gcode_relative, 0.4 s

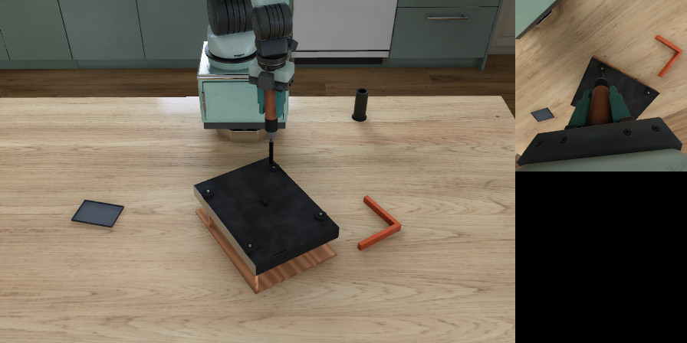R 334 77 284, 0 0 -100, 36 93 0, 32. Camera 1460 63 1033, -77 -1 -64, -1 100 -1

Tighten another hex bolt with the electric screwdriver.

G91 G1 X35.3 Y-57.4 Z1.7 A0.1 B0.1 C-14.1 S0.0
